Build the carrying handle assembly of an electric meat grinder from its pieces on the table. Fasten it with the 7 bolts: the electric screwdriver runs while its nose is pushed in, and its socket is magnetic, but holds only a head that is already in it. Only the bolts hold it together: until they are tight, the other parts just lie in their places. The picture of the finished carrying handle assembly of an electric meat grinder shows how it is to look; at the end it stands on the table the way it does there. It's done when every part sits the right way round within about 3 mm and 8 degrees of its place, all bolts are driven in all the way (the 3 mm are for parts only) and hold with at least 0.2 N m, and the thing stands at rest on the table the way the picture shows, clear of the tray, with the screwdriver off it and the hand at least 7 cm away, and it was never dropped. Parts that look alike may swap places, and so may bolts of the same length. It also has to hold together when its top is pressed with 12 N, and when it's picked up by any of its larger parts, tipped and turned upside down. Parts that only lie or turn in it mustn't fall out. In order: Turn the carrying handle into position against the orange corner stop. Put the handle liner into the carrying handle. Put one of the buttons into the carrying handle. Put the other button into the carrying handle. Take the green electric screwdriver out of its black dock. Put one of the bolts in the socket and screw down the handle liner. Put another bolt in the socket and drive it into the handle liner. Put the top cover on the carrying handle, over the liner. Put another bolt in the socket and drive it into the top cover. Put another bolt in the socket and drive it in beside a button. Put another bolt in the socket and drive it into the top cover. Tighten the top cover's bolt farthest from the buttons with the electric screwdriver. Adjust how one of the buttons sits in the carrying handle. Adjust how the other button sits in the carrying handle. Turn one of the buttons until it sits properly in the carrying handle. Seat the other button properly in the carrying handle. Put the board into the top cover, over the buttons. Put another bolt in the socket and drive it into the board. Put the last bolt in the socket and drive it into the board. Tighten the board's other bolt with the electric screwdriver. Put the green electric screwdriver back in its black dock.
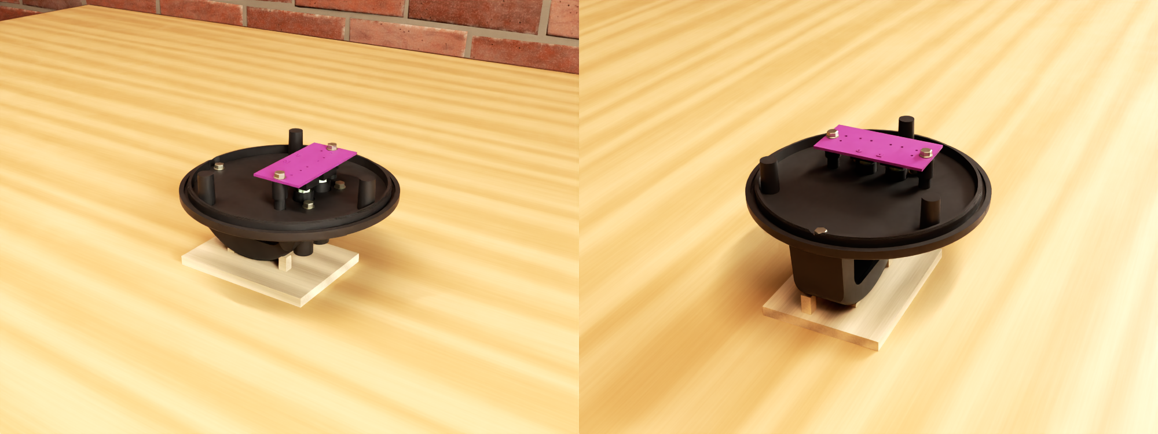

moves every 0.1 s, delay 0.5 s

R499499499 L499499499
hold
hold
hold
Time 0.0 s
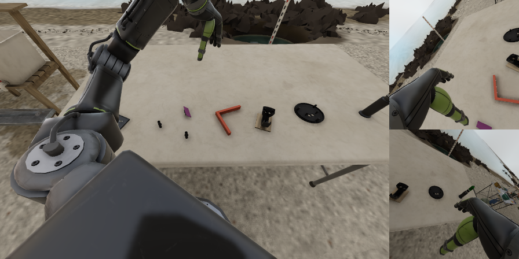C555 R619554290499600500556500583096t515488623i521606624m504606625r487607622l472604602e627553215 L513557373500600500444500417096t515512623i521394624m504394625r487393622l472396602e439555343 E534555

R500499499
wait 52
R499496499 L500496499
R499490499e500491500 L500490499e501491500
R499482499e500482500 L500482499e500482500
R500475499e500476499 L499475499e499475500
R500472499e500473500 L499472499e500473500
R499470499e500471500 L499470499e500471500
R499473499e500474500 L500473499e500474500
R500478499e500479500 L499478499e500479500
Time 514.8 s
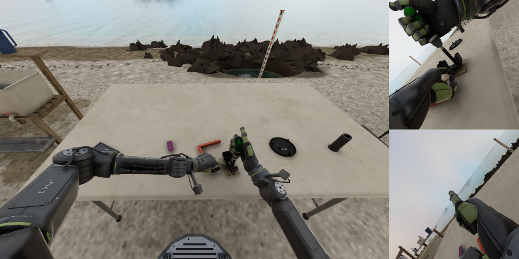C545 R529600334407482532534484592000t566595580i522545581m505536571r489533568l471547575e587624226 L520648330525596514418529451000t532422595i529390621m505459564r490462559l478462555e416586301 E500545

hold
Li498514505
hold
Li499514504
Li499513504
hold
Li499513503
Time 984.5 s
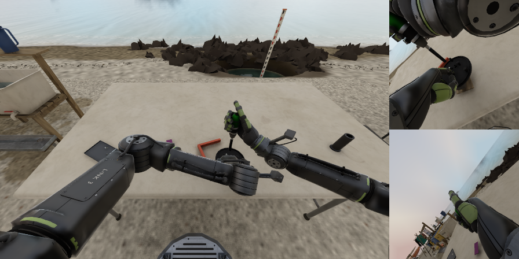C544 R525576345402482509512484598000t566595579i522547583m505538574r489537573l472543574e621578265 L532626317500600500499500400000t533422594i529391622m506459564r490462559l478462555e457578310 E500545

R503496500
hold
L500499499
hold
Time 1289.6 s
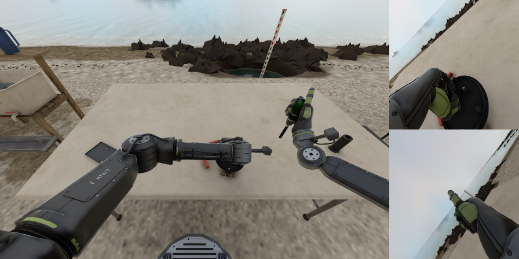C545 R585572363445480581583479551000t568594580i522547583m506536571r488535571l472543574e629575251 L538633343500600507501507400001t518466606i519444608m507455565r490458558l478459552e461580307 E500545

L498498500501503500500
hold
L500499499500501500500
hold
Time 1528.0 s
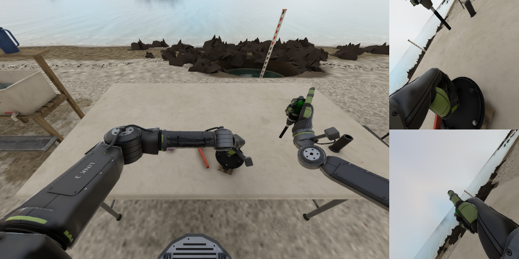C545 R585571363445480581583479551000t568594580i522547583m506536571r488535571l472543574e629575251 L544632345499599512424507436000t518461605i519449607m507456564r490458557l479459552e451574311 E500545

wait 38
L499498499
hold
hold
L499498499
hold
hold
hold
hold
Lt500498499i500502499m500500501
Lt500502501i500496500m500502503r500501502l501501503
Lt500507501i499490500m500501507r500502507l500501503
Lt500509502i499489500m500500505r500501505l500501506
Lm500500503l500501505
Lt500503500m499500505r500500502
hold
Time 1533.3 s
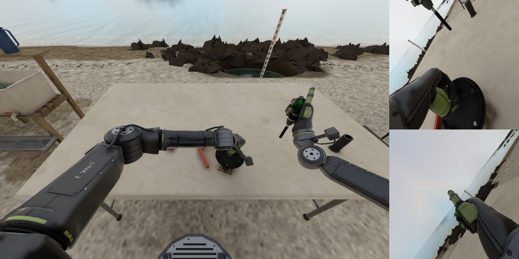C545 R585571363445480581583479551000t568594580i522547583m506536571r488535571l472543574e629575251 L544632345499599512424507436000t518461605i519449607m507456564r490458558l479459552e451574311 E500545

Lr500500502
Lm500499501r500500502
hold
hold
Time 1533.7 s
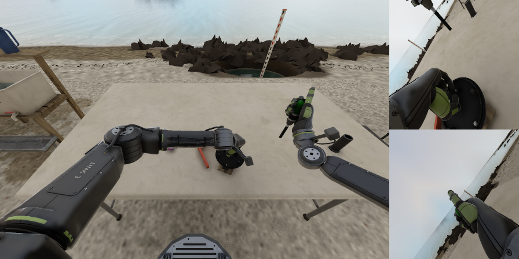C545 R585571363445480581583479551000t568594580i522547583m506536571r488535571l472543574e629575251 L544632345499599512424507436007t518469607i518438607m507457570r490459563l479461558e451574311 E500545

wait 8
L498499498500498500500
L497500498500495500500
hold
hold
hold
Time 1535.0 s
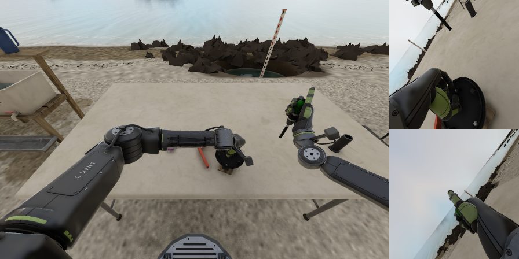C545 R585571363445480581583479551000t568594580i522547583m506536571r488535571l472543574e629575251 L544632345499599512424507436007t518469607i518437608m506456575r490459566l479461559e451574311 E500545

hold
hold
hold
hold
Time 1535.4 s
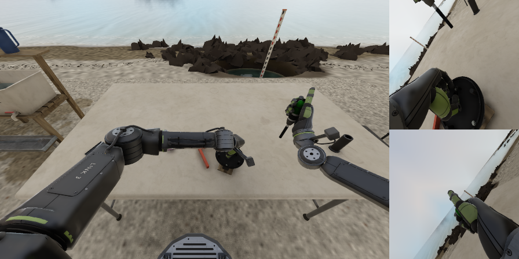C545 R585571363445480581583479551000t568594580i522547583m506536571r488535571l472543574e629575251 L544632344498599512427507432007t518469607i518437608m506456575r490459566l479461559e451575310 E500545

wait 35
L499499498
hold
L499500498
L499500498
L499500498
L499500499
L499500499
hold
hold
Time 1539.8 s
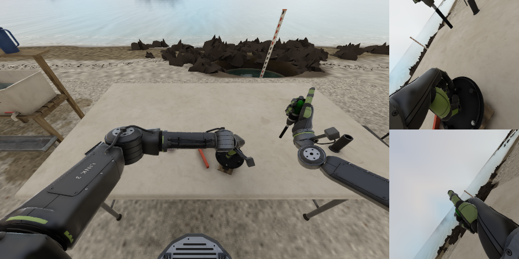C545 R585571363445480581583479551000t568594580i522547583m506536571r488535571l472543574e629575251 L544632344498599512427507432007t518469607i518437608m506456575r490459566l479461559e451575310 E500545

hold
L499499499
hold
hold
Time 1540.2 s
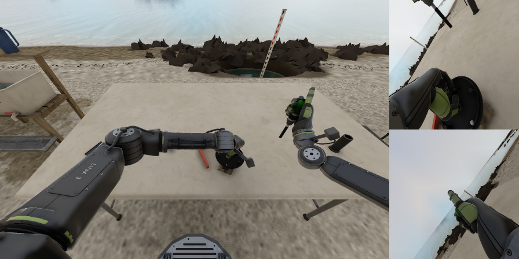C545 R585571363445480581583479551000t568594580i522547583m506536571r488535571l472543574e629575251 L544633344498599512427507432007t518469607i518437608m506456575r490459566l479461559e451575310 E500545

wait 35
Lt500495500i500504500
Li500505500
hold
Lt500498500i501505500
Li501505500
Lt500503499i500500499
Lt500500498i500502498m500500498r500500499l500500499
Lt500498498i500503498m500500497r500500497l500500497
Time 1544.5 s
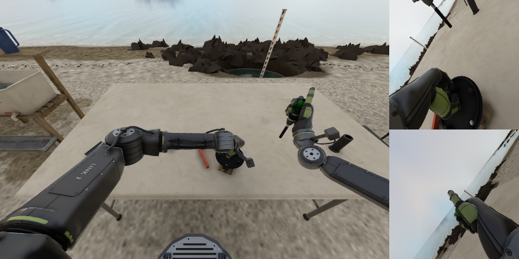C545 R585571363445480581583479551000t568594580i522547583m506536571r488535571l472543574e629575251 L544633344498599512427507432001t518465607i518441608m506456574r490459566l479461559e451575310 E500545

Lm500500497l501500497
Lt501497499i501504499m500500497r500500497
Lm500500497r500500497l501499498
Lm500500497l500500498
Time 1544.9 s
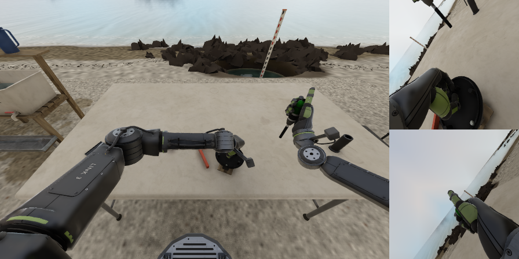C545 R585571363445480581583479551000t568594580i522547583m506536571r488535571l472543574e629575251 L544633344498599512427507432001t518466606i519443607m506456574r490459566l479461559e451575310 E500545

Lt500496498m500500497r500500497l500500498
Li500504498m500500497r500500497l500500498
Lm500500497
Lr499499498l500499499
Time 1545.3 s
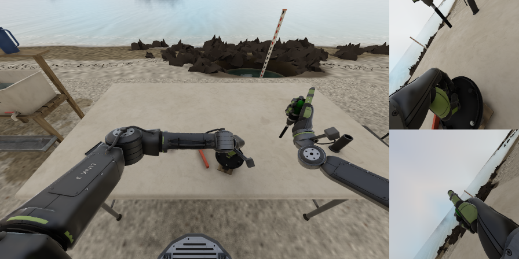C545 R585571363445480581583479551000t568594580i522547583m506536571r488535571l472543574e629575251 L544633344498599512427507432001t518466606i519443608m506456570r490459562l479461556e451575310 E500545

Lm500499498
Ll500499499
Lr500499499
hold
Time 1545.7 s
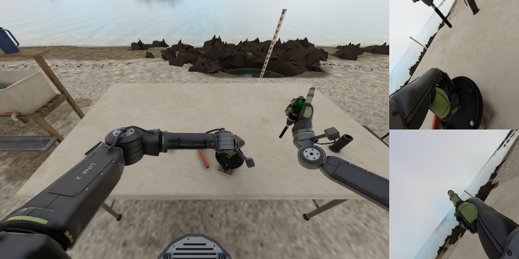C545 R585571363445480581583479551000t568594580i522547583m506536571r488535571l472543574e629575251 L544633344498599512427507432001t517465606i518443608m506456566r490459559l479460553e451575310 E500545

Lt501497499
hold
L499498499
hold
L499497499
hold
L499497499
L499497499
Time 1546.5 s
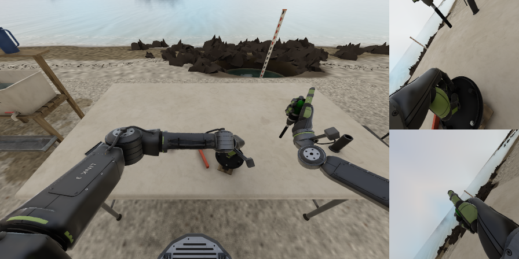C545 R585571363445480581583479551000t568594580i522547583m506536571r488535571l472543574e629575251 L544633344498599512427507432001t518465606i518443608m506455564r490458557l479459552e451575310 E500545

hold
Lt500496498i501505497
hold
hold
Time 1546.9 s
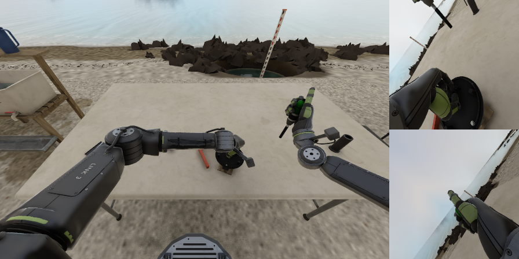C545 R585571363445480581583479551000t568594580i522547583m506536571r488535571l472543574e629575251 L544633344498599512427507432001t518466606i518443608m506455564r490458557l479459552e451575310 E500545

hold
hold
hold
hold
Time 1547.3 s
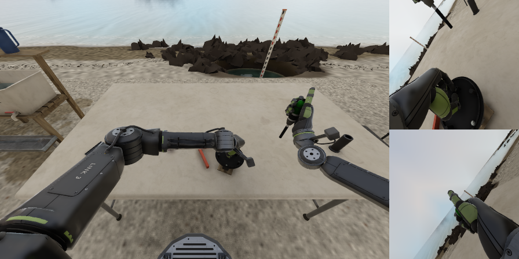C545 R585571363445480581583479551000t568594580i522547583m506536571r488535571l472543574e629575251 L544632344498599512427507432001t518466606i518443608m506455564r490458557l479459552e451575310 E500545

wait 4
Lt500496499
hold
hold
hold
Lt500496498
hold
hold
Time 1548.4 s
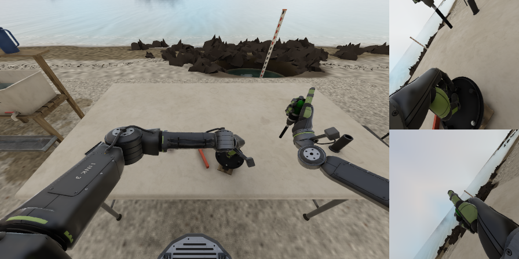C545 R585571363445480581583479551000t568594580i522547583m506536571r488535571l472543574e629575251 L544632344498599512427507432001t518465606i518443608m506455564r490458557l479459552e451575310 E500545

hold
hold
hold
hold
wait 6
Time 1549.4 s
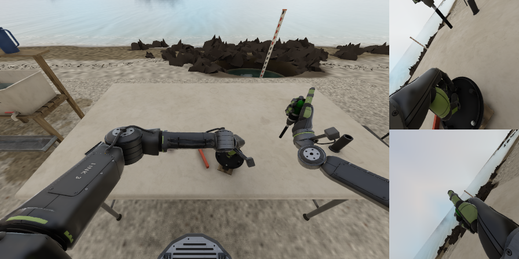C545 R585571363445480581583479551000t568594580i522547583m506536571r488535571l472543574e629575251 L544632344498599512427507432001t517465606i518443608m506455564r490458557l479459552e451575310 E500545

hold
hold
hold
hold
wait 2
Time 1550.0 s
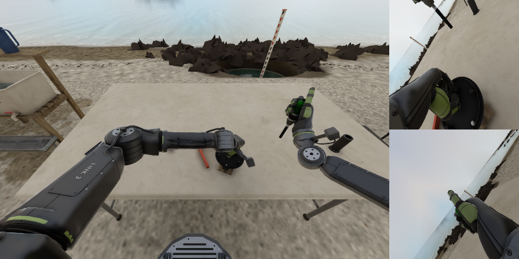C545 R585571363445480581583479551000t568594580i522547583m506536571r488535571l472543574e629575251 L544632344498599512427507432001t517465606i518443608m506455564r490458557l479459552e451575310 E500545

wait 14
L498499499
L497499498
hold
hold
hold
hold
hold
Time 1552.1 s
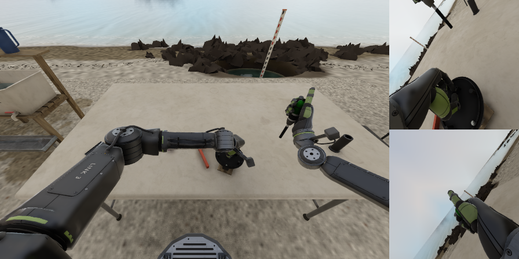C545 R585571363445480581583479551000t568594580i522547583m506536571r488535571l472543574e629575251 L544632344498599512427507432001t517465606i518443608m506455564r490458557l479459552e451575310 E500545

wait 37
L499499499
L500499499
L500499500
L500499500
L501499500
hold
Li501504498
Li500501500
